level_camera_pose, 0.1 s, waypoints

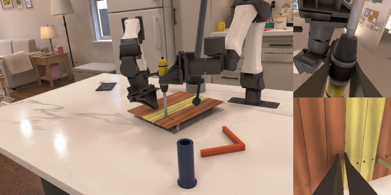R 2 356 923, 31 92 -24, 72 -39 -57, 8. L 35 231 847, -98 -1 21, -21 -2 -98, 32. Camera 411, -3 32 95, 100 10 0
R500589481531592476572461443008 L509558462402499521479498402032

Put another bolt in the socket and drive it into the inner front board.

R501589481532592476572460443008 L509558462402499521479498402026
